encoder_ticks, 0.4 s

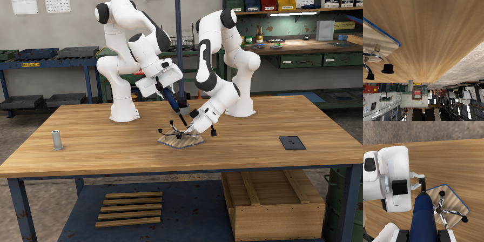R joints 2 8 24 118 29 47 7, 586 -61 1060, -1 44 -90, 0 -90 -44, 31. L joints 58 33 -37 118 94 60 46, 584 34 887, 0 -77 -64, 100 0 0, 3. Camera 2078 5 1493, -93 -1 -36, 1 100 -4
2069,2136,2316,3394,2374,2582,2124,31,2705,2427,1624,3391,3114,2732,2575,3

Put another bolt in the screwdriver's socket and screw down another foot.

2072,2146,2318,3396,2375,2568,2123,0,2705,2425,1624,3391,3113,2732,2576,0
